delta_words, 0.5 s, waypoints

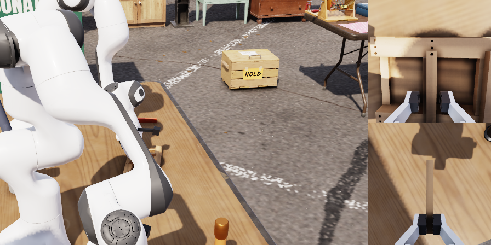R -101 777 809, -2 88 47, 96 15 -25, 8. L -146 908 1622, 37 93 2, -2 3 -100, 26. Camera 940, 1 43 90, 100 -2 0

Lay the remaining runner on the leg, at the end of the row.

R right 62 up 146 away 126 tipaway 8 cw 4 tipleft 21 close 8 L up 2
